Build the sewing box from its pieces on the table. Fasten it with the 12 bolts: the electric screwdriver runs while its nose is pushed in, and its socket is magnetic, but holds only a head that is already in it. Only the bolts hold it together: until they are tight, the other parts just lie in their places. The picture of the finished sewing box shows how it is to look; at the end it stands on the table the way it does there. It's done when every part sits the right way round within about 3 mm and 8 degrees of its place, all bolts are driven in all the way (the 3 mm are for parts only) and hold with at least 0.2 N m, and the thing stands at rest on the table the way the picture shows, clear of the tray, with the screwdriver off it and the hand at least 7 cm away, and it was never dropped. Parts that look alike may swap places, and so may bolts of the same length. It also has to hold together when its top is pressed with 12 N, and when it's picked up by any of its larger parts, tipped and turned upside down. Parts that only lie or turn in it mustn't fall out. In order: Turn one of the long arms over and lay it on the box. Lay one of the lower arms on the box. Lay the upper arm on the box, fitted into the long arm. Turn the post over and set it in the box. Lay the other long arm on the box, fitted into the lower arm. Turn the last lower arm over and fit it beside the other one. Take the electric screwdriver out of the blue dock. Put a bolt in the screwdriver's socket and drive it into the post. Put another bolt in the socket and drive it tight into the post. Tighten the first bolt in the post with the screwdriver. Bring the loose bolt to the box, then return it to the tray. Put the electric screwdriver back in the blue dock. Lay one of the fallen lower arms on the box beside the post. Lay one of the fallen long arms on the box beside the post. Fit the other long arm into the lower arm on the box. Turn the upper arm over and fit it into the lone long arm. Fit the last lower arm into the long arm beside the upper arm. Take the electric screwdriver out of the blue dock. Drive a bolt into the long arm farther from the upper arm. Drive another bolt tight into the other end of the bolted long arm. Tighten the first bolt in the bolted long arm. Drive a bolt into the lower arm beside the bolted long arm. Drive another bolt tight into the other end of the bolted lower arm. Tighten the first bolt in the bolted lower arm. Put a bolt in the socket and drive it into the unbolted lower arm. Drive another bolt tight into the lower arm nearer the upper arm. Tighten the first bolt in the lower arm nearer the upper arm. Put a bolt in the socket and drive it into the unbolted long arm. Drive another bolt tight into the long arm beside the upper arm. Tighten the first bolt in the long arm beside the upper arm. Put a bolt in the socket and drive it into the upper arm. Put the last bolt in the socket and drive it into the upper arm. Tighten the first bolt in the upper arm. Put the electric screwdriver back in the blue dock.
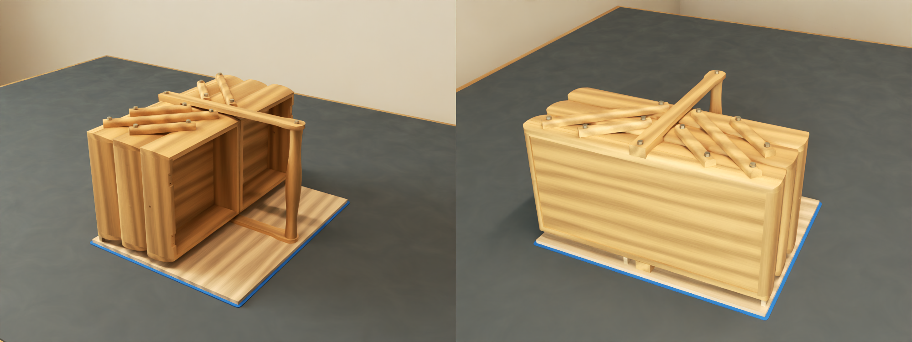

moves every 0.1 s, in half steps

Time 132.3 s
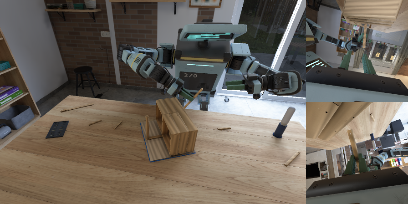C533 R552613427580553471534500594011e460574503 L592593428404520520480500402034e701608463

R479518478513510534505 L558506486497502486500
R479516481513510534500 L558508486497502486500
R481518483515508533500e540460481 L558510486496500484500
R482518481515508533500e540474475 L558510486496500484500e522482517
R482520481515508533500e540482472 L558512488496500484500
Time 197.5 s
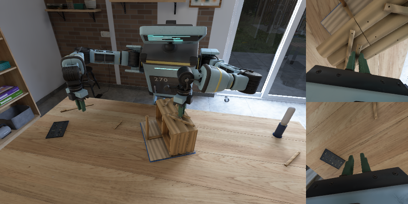C533 R402636438500600500587500451020e388582514 L538632421501600500557499582012e614588427

hold
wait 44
L501504501
L503506503
L501508504
L503508506
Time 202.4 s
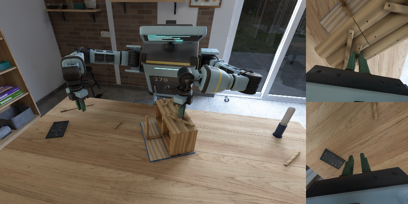C533 R402636438500600500587500451020e388582514 L538633422501600500557499582012e614588427

L503510506
L503510503
L501508501
L503508500
L501506499
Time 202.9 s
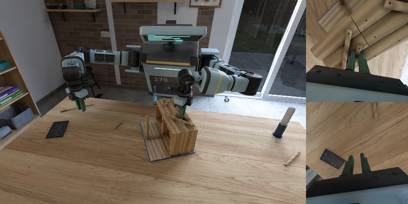C533 R402636438500600500587500451020e388582514 L539636423501600500557499582012e615590427

L500504500
L500504500
L500504500
L500506500
L500500500
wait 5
L500500500500500500514
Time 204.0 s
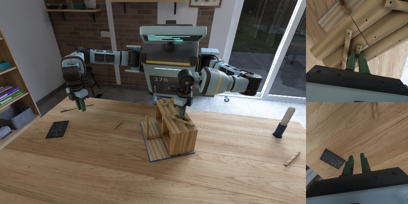C533 R402636438500600500587500451020e388582514 L539636422501600500557499582012e615590427

L500500500500500500509
hold
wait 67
R500498500
R497494503 L500496500
R493486510500502500500 L500488500
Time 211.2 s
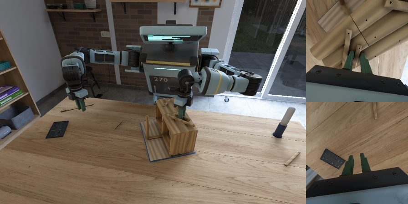C533 R402635439500600500587500451020e388582514 L539636422501600500557499582021e615590427

R481480524500506500500 L503480500
R468476539500512500503 L506474500
R455478557500516500500 L518470499
R442484572500520500504 L534468501
R436494581500522500500 L552472500
